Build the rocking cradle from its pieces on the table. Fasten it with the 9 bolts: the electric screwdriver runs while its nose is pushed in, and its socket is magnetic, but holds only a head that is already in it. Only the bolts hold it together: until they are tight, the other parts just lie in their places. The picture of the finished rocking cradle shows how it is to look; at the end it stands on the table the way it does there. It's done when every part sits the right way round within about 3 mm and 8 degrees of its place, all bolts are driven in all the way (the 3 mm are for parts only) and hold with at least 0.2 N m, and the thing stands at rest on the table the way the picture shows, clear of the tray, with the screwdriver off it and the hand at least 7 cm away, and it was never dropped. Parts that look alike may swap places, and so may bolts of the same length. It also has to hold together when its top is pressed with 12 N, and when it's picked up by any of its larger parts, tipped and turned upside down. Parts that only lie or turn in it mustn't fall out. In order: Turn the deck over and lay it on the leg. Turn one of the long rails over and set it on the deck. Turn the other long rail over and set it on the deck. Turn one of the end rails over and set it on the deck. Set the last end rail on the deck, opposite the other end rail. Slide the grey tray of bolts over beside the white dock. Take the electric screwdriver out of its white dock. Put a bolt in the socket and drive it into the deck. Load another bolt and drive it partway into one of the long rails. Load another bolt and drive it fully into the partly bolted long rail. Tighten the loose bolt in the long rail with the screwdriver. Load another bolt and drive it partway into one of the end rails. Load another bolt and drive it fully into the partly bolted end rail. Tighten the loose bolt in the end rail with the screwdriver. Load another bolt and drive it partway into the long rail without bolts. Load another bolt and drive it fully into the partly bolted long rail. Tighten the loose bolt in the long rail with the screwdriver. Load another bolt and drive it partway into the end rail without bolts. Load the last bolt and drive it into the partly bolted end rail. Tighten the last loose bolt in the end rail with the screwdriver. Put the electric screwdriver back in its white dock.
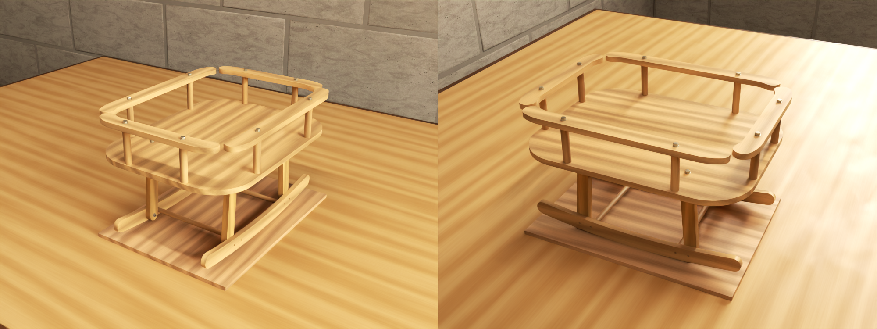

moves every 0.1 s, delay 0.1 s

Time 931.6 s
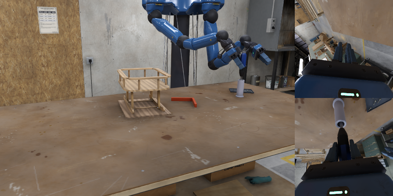C515 R645553630552579468553500585036e564518709 L694549653546557432520567571014e631562745

R499466500e499463502 L500466500e498461503
R500465501e498460502 L500466500e496456505
R500465502e498458504 L500466500e494453508
R499468502e497458505 L500468500e493450510
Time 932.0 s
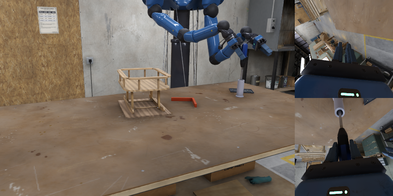C515 R645538629552579468553499585036e565506709 L694534653546557432521568571014e633551743

R498471501e496458505 L500472500e491449513
R498475501e495461506 L500476500e490451515
R499481502e495465507 L500481500e489454515
R499488502e495471507 L500487500e490461515
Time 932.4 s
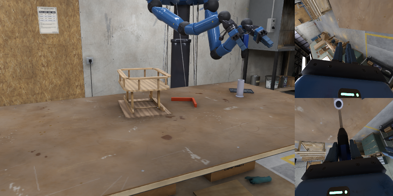C515 R645527629552580469553499585036e565495708 L694523653546557432521568571014e633541743

R499493502e496479506 L500493500e490469514
Re496487505 Le492478511
hold
hold
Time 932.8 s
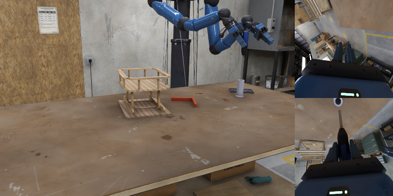C515 R645524630552579468553500585036e564490710 L694520653546558432520567571014e630534746

hold
hold
hold
hold
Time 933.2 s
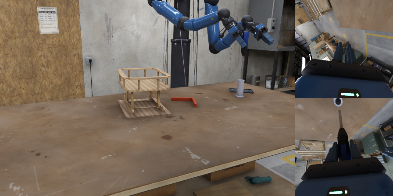C515 R645525630552579468553500585036e564490710 L694521653546558432520567571014e631534746

R499498501
B501498502
B503489510
B507476521
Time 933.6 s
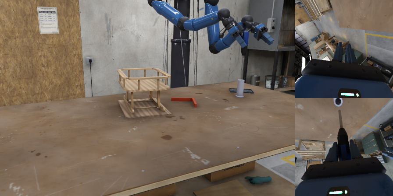C515 R646525630552579468552500585036e563490709 L694520653546558433520567571014e629534746

B511464532
L494496500 B515455540
B517448546
B519444550
